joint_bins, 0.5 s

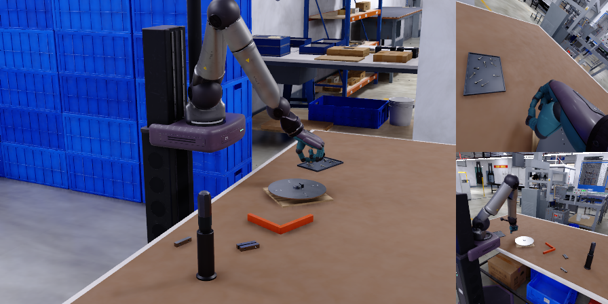R joints 45 38 43 132 -32 -9 -8, 427 57 57, -4 11 -99, 88 47 2, 0, tips 18 40 106, 19 53 108, 6 43 70, -10 41 62, -21 40 56. Torso joints 629. Base. Camera 1031 -1799 682, -42 86 -29, 90 44 -1

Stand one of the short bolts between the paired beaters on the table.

185 127 137 117 121 154 130 0 128 128 128 128 128 129 128 128 128 128 128 128 128 128 128 128 128 128 128
